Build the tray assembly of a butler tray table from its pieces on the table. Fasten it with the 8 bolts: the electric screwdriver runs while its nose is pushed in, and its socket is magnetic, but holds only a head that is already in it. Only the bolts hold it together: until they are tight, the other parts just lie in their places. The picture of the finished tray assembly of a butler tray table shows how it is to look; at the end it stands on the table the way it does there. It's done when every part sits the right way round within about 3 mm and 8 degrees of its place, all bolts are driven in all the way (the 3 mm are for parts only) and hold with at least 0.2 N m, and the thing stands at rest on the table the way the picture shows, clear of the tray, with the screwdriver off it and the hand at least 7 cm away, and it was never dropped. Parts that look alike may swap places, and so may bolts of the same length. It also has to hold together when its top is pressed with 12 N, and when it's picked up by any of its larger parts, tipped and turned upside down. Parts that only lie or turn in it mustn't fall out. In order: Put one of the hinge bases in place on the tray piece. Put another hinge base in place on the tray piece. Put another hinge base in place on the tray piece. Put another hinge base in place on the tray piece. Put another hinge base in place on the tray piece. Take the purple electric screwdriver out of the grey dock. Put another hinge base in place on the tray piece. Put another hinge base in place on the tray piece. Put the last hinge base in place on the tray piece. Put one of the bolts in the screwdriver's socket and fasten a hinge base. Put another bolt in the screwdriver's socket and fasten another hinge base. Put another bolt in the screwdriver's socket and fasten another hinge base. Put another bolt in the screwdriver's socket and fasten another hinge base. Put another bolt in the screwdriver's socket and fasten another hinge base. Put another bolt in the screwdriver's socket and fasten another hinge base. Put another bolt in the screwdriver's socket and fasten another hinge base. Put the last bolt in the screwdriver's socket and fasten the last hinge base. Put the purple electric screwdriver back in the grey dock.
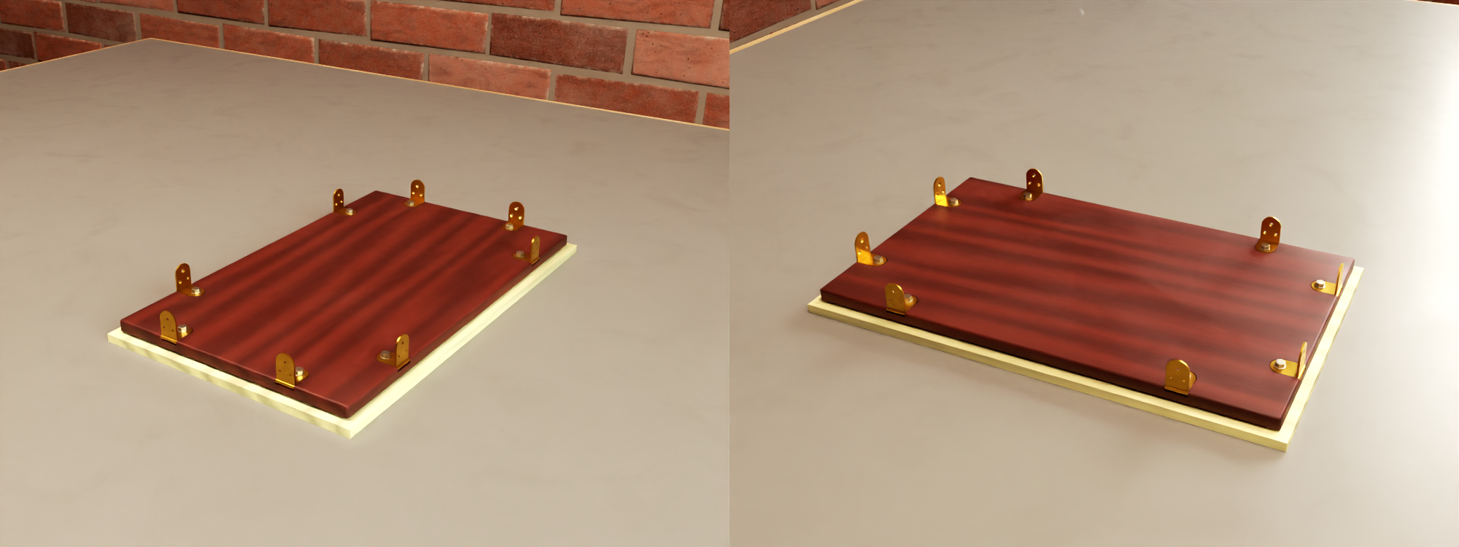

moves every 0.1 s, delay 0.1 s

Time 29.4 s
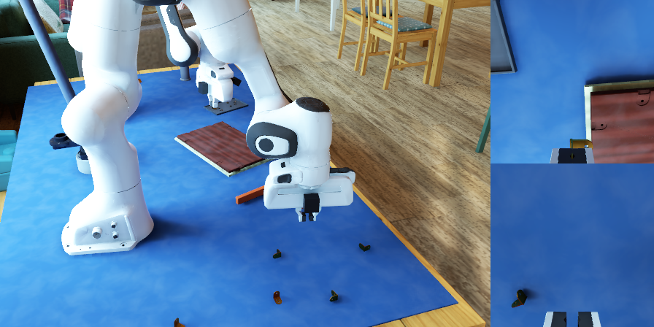C529 R533672486500600501600500507009e459535500 L469673661496600496555499416000e401531676

R513502446499486500500 L497522482
R512502447499487500500 L498518491500499500500
R511503449499487500500 L500512498
R509506451500487499500 L500507500
R507511458500490499500 L500503500
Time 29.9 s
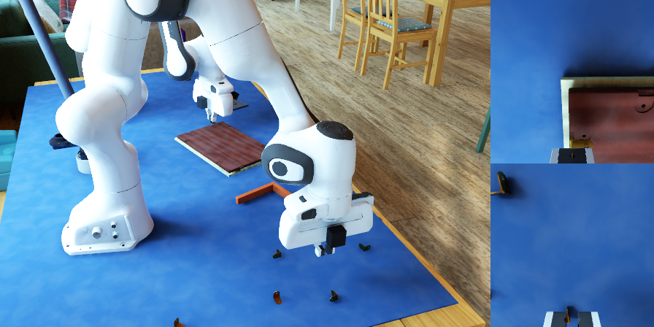C529 R539674457499600500594500534009e465540490 L468682654496600495559499419000e410536671

R505515467499493500500
R503517479499496500500
R502517489
R501513497
R500508500
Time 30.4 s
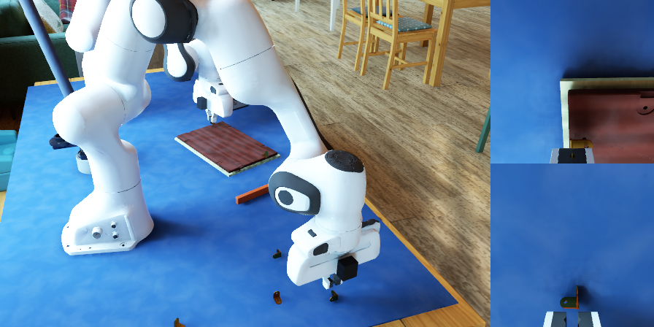C529 R541682444499600500590500543009e471547481 L468682654496600495559499419000e410537671

R500503500
hold
hold
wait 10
R500500500500499500500
hold
